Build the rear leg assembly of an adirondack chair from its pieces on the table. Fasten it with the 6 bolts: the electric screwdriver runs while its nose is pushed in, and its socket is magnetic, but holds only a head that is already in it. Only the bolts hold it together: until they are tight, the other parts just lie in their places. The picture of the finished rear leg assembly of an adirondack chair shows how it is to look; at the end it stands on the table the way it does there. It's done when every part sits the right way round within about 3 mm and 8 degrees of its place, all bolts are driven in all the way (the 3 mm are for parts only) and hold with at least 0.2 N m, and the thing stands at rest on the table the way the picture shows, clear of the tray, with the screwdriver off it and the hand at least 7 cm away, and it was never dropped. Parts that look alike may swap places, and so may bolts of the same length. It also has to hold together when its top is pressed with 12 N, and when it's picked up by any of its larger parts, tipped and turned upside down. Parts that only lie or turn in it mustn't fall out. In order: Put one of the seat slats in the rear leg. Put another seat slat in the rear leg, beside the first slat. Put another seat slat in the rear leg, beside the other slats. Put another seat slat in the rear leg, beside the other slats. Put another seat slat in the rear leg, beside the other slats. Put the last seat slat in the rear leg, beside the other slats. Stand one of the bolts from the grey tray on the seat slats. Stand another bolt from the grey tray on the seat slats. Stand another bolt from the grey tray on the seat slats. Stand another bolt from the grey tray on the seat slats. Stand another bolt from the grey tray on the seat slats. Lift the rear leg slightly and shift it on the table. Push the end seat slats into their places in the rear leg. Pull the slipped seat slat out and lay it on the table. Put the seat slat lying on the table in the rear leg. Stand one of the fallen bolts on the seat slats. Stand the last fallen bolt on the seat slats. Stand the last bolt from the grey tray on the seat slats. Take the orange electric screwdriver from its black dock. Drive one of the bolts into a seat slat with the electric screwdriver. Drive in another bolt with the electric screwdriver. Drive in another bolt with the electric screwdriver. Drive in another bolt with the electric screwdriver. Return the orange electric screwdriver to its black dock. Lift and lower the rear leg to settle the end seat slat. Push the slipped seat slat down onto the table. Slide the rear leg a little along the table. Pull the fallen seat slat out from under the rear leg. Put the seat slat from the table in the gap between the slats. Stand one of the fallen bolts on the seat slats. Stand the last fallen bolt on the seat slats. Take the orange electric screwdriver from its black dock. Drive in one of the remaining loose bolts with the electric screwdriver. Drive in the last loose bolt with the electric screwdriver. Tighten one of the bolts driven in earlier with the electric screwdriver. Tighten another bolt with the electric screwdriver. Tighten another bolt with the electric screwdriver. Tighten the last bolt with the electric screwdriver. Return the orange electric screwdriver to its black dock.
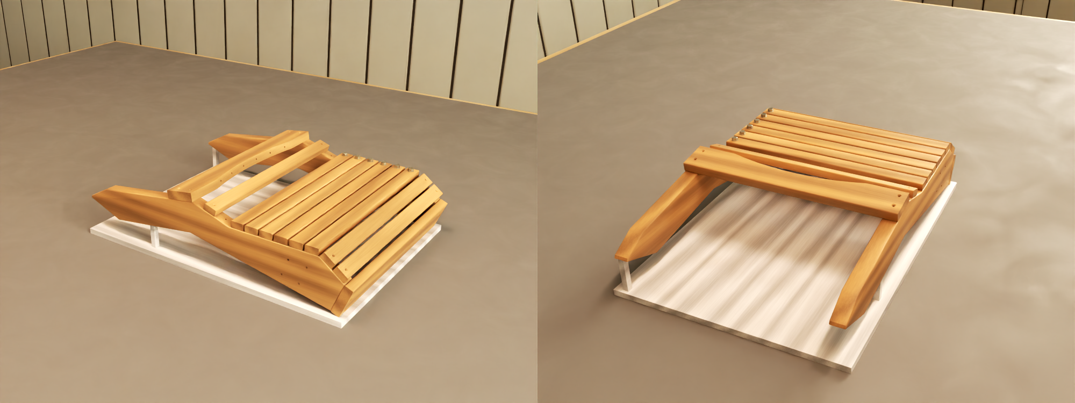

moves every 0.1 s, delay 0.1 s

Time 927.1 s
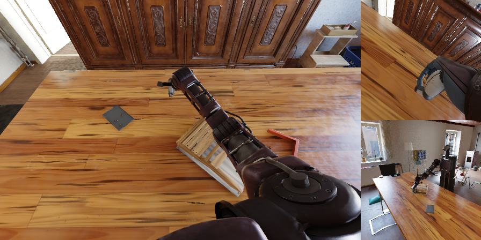C554 R489633387478598499489499599000t515533590i516544591m506537557r492535550l482534546e536601310 E476553

hold
hold
Rt500502499
hold
